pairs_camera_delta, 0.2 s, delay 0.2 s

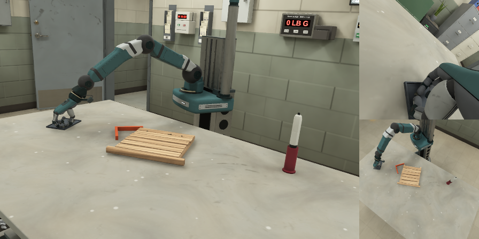R -545 38 1481, -8 95 30, -83 10 -55, 0, tips 18 37 106, 19 58 108, 6 43 74. Base. Camera 501, 6 -95 -29

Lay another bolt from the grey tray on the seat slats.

position x=+0 y=+4 z=+0 rotation rx=-0.1 ry=+0.0 rz=+0.0 thumb thumb_x=-1 thumb_y=-1 thumb_z=+0 index index_x=+0 index_y=+0 index_z=+0 middle middle_x=+0 middle_y=+0 middle_z=+0 | base forward=+0 left=+0 turn_left=+0.0
